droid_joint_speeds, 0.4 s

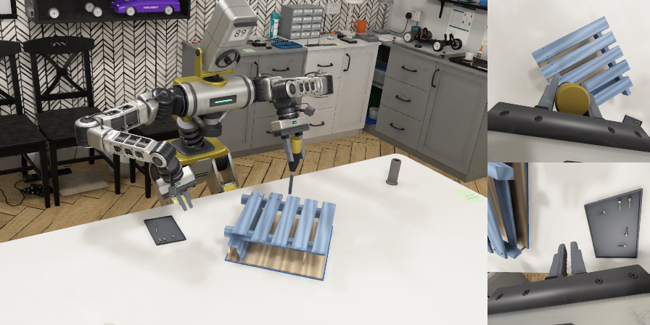R joints 63 78 -63 108 -75 80 42, 390 -308 98, 1 40 -92, -26 -88 -39, 9. L joints 108 12 -88 83 -98 90 -110, 527 1 258, 43 1 -90, 0 -100 -1, 36. Torso joints 317. Base. Camera 1645 -1066 944, -72 55 -42, 58 81 7

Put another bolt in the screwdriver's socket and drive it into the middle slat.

[0.12, -0.18, -0.07, 0.03, -0.56, 0.35, 1.99, 0.91, -0.02, 0.00, -0.01, 0.00, -0.01, -0.02, 0.00, 0.76, 0.000, 0.000, 0.000, 0.000]
